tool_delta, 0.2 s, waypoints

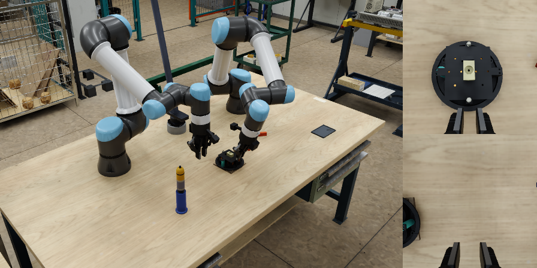R 0 916 1358, 1 100 -2, -74 0 -67, 24. L 174 971 1433, -18 94 30, 75 -6 66, 14. Camera 1067, 0 52 85, 100 0 0

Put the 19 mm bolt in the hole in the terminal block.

R500500500500499500500 L492544489507503469497
